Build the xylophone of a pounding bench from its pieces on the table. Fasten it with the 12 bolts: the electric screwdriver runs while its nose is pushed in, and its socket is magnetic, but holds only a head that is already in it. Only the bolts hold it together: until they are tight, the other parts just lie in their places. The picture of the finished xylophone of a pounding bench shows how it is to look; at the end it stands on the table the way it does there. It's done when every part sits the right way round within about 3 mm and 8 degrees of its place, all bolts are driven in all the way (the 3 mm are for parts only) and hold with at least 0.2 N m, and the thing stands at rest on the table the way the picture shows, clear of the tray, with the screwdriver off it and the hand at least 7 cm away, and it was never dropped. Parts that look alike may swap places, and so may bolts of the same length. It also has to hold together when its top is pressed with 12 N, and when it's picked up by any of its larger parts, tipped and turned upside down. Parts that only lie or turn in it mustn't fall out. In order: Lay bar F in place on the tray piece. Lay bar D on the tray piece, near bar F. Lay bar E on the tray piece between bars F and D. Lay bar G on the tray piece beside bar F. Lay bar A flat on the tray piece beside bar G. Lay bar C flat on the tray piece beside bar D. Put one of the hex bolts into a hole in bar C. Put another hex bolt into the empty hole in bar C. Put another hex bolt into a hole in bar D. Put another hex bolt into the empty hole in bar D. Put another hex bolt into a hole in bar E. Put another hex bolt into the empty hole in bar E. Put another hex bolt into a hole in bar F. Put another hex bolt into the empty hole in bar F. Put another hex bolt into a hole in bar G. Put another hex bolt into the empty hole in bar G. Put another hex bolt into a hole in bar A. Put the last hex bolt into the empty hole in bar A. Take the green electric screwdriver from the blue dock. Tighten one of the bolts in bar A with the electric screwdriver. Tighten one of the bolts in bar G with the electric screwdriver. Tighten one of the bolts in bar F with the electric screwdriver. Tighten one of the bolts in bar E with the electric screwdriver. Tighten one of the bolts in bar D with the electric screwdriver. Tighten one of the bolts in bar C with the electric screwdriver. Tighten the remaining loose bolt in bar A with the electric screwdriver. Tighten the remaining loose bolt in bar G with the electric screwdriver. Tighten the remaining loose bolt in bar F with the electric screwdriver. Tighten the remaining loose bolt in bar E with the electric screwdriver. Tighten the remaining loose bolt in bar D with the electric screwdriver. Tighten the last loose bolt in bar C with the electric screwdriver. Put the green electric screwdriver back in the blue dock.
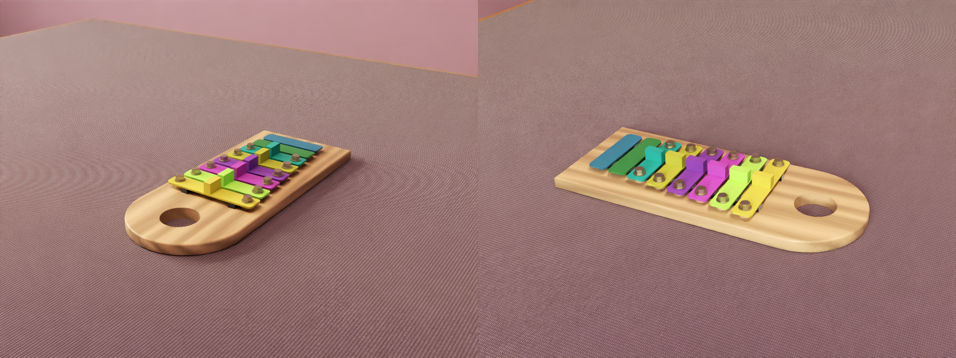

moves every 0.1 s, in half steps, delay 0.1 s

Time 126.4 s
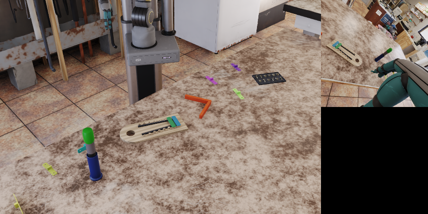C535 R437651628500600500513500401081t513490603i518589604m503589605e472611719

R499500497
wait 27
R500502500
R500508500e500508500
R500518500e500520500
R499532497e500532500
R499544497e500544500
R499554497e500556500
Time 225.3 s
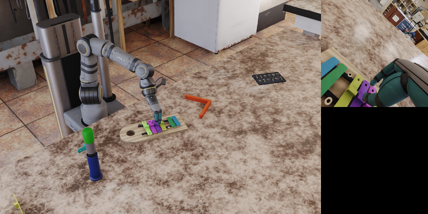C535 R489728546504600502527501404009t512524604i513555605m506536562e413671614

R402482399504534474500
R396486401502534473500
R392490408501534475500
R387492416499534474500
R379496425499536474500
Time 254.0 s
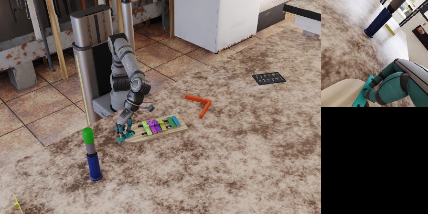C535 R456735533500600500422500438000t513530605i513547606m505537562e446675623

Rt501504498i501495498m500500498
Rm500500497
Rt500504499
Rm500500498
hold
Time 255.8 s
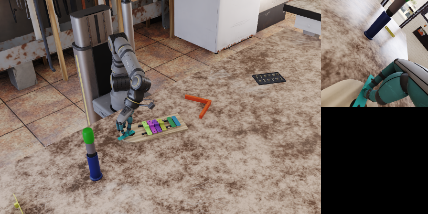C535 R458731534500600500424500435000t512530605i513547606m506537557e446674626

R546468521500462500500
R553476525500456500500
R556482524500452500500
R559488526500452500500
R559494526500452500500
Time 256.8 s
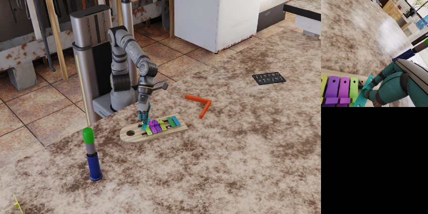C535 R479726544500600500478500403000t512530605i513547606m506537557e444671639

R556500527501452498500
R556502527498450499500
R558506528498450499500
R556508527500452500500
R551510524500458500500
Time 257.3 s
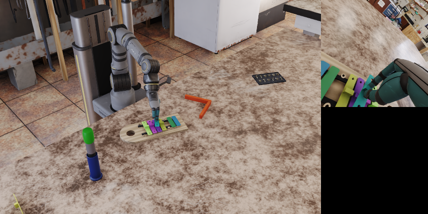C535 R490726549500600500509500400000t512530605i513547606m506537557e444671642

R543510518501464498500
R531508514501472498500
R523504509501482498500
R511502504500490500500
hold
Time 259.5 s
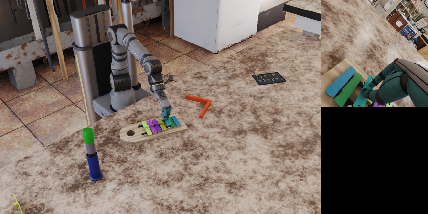C535 R499728553500600500534500406000t512530605i513547606m506537557e444671642

R502528501
R501530503503502499500
R500522500
R500516500
hold
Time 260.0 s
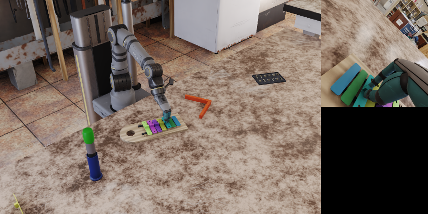C535 R499733554501600501533500406000t512530605i513547606m506537557e444671641

Rt501504499
hold
hold
hold
R498500499
hold
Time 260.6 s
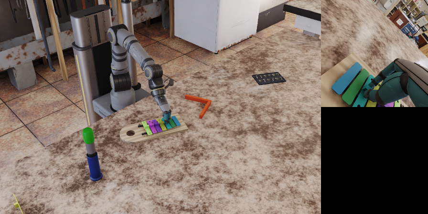C535 R499734554501600501533501406000t513530605i513547606m506537557e444671641

hold
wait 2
R501500498
hold
hold
Ri501497499
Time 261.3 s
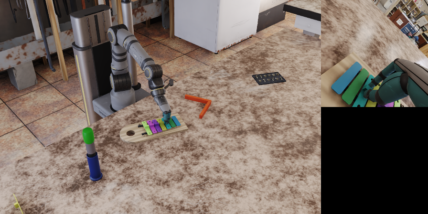C535 R499734554501600501533501406000t513530605i514547606m506537557e444671641

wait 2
Ri500497499
Rt500501500i500499500
Rt500499500i500501500
Rt500499500i500501500
Rt500498500i500502500
Rt500497500i500503500
Rt500495500i499506500m500500501
Rt500497500m500500502
Rm500499503
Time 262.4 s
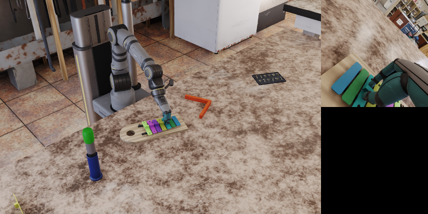C535 R499734554501600501533501406008t513525605i513553606m506537558e444671641

Rm500499503
Rm500500502
Rm500500502
hold
Ri500500499
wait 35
R498494499
R498486499
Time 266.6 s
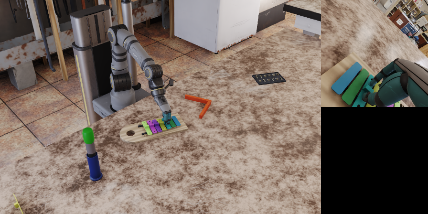C535 R499734554501600501533501406008t513524605i513554605m506536562e444671641

R499476502499500497500
R499472506502498492500t500499499i500501500
R495472516505494487500
R493476524510490480500t500499500
R492482533513486470500
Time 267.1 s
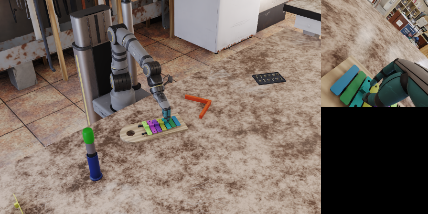C535 R499730555504600502534500406009t513524604i513555605m506536562e444671643

R494490538516482465500
R493494543516480461500
R491496542519480460500
R490498543522480459500
R491498542522480459500
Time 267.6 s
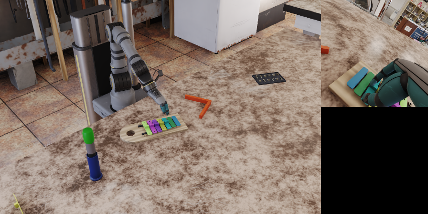C535 R498727564528595516546501411010t512523605i513555605m506536562e439671650

R493498543524480461500
R493498543525480462500
R494500545525480462500
R493500543527482463500
R494500538525484466500
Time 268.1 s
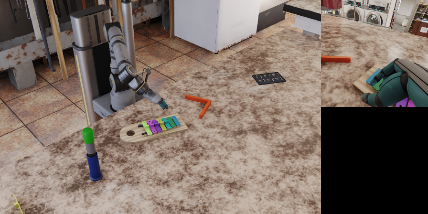C535 R497727574549580536558500419010t512523605i513555605m506536562e437671650

R495500532522484471500
R497500524517488480500
R497500517513492487500
hold
hold
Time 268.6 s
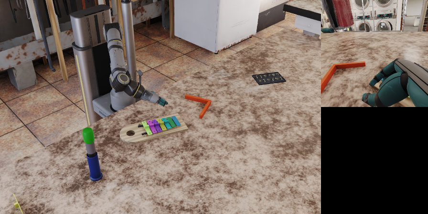C535 R496726580557566549565500424010t512523605i513555605m506536562e437671647

R500500500501498498500
hold
hold
hold
hold
B500497500
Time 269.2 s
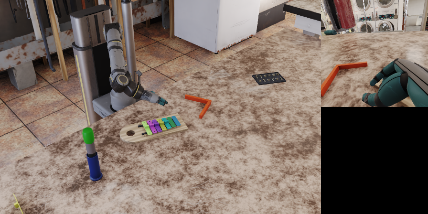C535 R496726580558564551566500425010t512523605i513555605m506536562e437671647

B500490500
B500482500
B500473500
B500465500
B500458500
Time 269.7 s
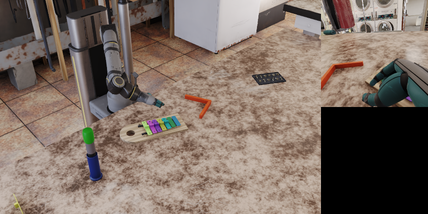C535 R491726576558564550566500425010t512523605i513555605m506536562e432671642

B501452500
B501446500
B500440500
B500436500
B501432500
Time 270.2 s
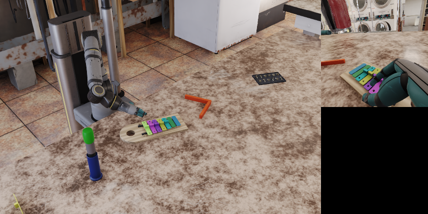C535 R471726558558564550566500425010t512523605i513555605m506536562e412671624

B501430500
B500429500
B500428500
B501429501
B501431501
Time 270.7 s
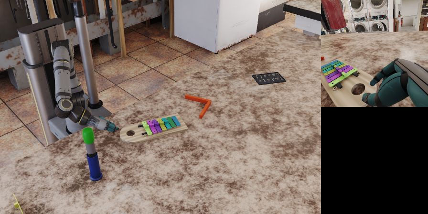C535 R440726530558564550566500425010t512523605i513555605m506536562e378671595

B500433500
B500437500
B501441500
B501447500
B500453500
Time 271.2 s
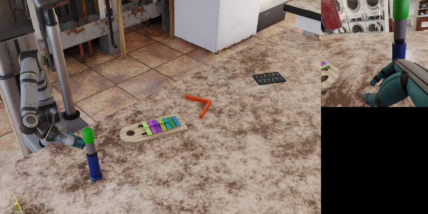C535 R416726510558564551566500425010t512523605i513555605m506536562e357671576

B500460500
B500467500
B500475500
B500484500
R502500501 B500492500
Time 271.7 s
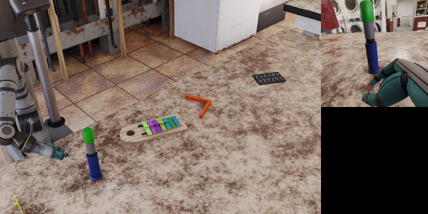C535 R400726496558564551566500425010t512523605i513555605m506536562e341671562

hold
hold
hold
hold
hold
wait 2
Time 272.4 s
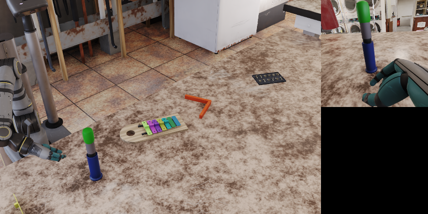C535 R400726495558564551566500425010t512523605i513555605m506536562e341671562

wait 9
R499500497
R493496489
R484494476500502500500
R467490457
R454488437500504500500
R440488417500504500500
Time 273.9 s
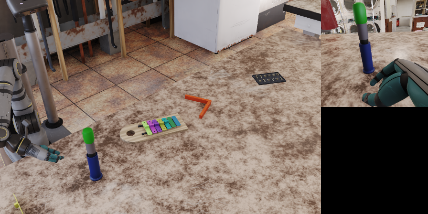C535 R397725491558564550565500424010t512523605i513555605m506536562e342671558

R431490405500506500500
R423496396500506500500
R420498392500506500500
R420500392500506500500
R420502392500506500500
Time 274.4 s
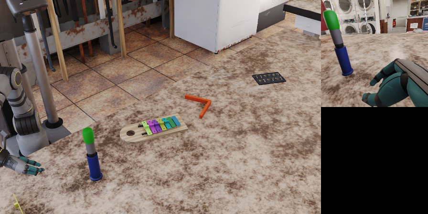C535 R382724471560564548563500422010t512523605i513555605m506536562e346674540

R420506392500508500500
R423512396
R430520407500506500500
R441526420500506500500
R456524441
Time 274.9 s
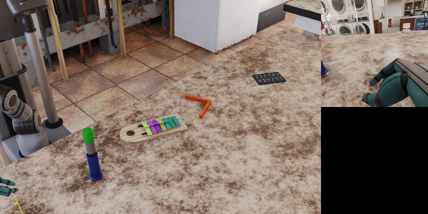C535 R366726450562564546560500420010t512523605i513555605m506536562e344684520

R471520459
R483512478
hold
hold
hold
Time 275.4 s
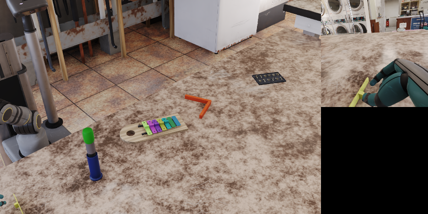C535 R361729443562564545558500419010t512523605i513555605m506536562e342689515

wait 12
R501500498
R507506500
R513514501
R525526505
R531536507
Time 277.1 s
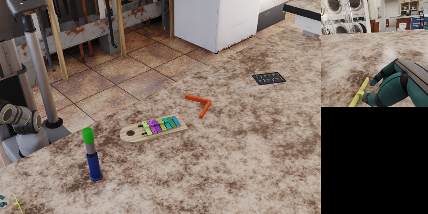C535 R363731444563564545558500419010t512523605i513555605m506536562e343688515

R532540510
R527540509
R519532507
R511524504
R506514501
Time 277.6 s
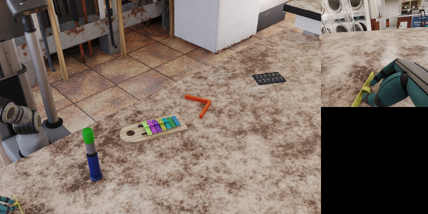C535 R368738445563564545558500419010t512523605i513555605m506536562e345688516

hold
hold
hold
Rt500505500i500497500
Rt500506500
Ri500496500
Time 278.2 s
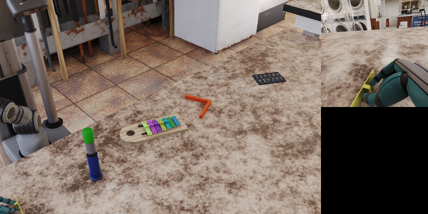C535 R368739445562564545558500419009t513524605i513554605m506536562e345688515

Rt500505500i500496500
Rt500505500i500496500
Rt500504500i500496500
R500500500t500499499i500496500
Rt500504498i500498499
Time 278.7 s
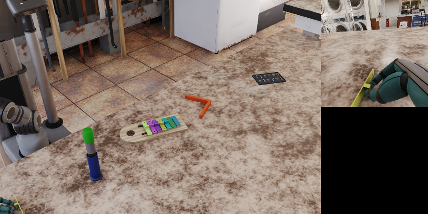C535 R368739445562564545558500419000t513531605i513549606m506536562e345688515

Rt501507498i501495498m500500498
Ri501496498m500500497
hold
Rm500500497
Rm500500497
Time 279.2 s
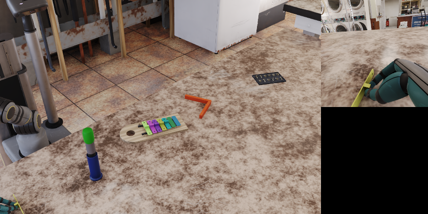C535 R368739445562564545558500419000t513532604i514549605m506537559e345688515

hold
Rm500500498
hold
hold
hold
hold
hold
hold
hold
hold
hold
hold
hold
hold
hold
hold
Rt501505499
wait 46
R500498500
R500494500
R499488502
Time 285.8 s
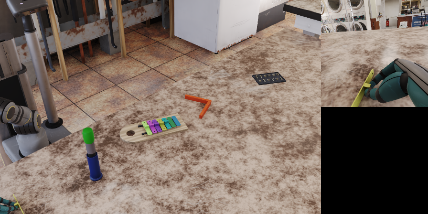C535 R368739445562564545558500419000t513532605i514549605m506537556e345688515

R495478509498502503500
R489468519493502508500
R480460537488504516500
R470456554484504523500
R460456571480506530500
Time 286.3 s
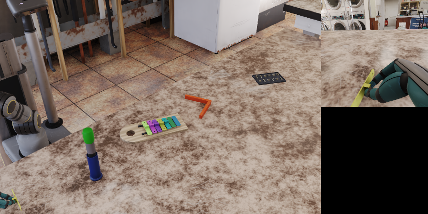C535 R366734449560569541557500418000t513532605i514549605m506537556e345684520

R452460581477506535500
R450464580475506538500
R451468573475506541500
R456474558475506541500
R461482542477508542500
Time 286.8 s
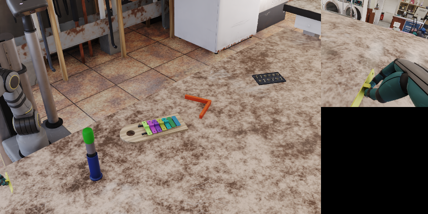C535 R356727464541587525552499415000t513532605i514549605m506537556e343673544

R465490523477508542500
R468494511477508542500
R470498503477508542500
R469498500477508542500
R469498500477508542500
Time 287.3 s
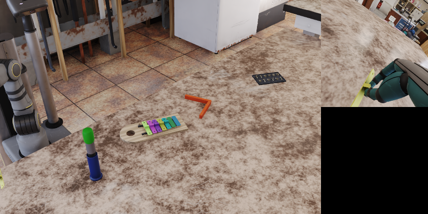C535 R347726467512599506547500412000t513532605i514549605m506537556e339671563

R469498500479508543500
R472500500479508543500
R470500496479508543500
R470500484479506543500
R467500469481506544500
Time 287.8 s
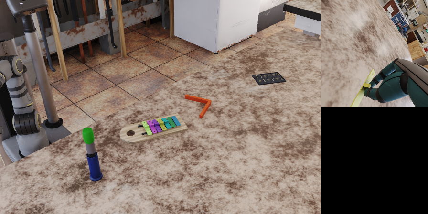C535 R340726467482598492542500409000t513532605i514549605m506537556e339672571

R467498443482508543500
R464500420483508541500
R460500399483508541500
R459502389483506541500
R462502391485506537500t500505498
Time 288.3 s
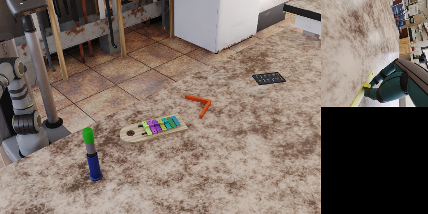C535 R331726451454587482537501407000t513532605i514549605m506537556e343671560

R468502402485504533500
R475502422487504525500
R480500444491504518500
R487500467496502511500
hold
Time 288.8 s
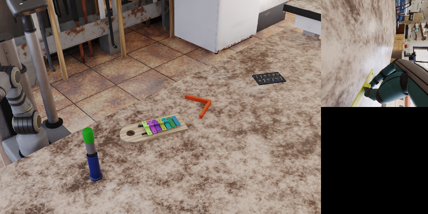C535 R326726436440577478534500406000t513532604i514549605m506537556e344672548

hold
hold
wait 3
B500501500
B500506500
B501512500
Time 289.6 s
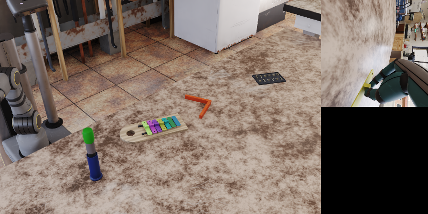C535 R325726435438575478534500406000t513532604i514549605m506537556e344672546

B502518500
B502524500
B502531500
B503537500
B503542500
